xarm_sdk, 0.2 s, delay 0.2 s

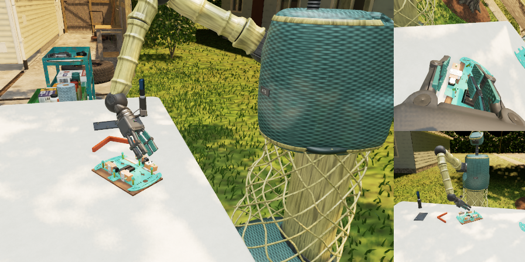R 636 -71 78, -38 66 -65, 73 65 23, 50. Base. Camera 777 937 599, -29 -87 -40, -95 31 3
arm.set_servo_cartesian([635.7, -71.1, 77.7, 160.8, -46.2, 145.7])
arm.set_gripper_position(381)
base.move(0.0, 0.0, 0.0)

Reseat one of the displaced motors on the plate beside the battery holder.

arm.set_servo_cartesian([627.7, -57.4, 53.3, 160.1, -47.2, 146.2])
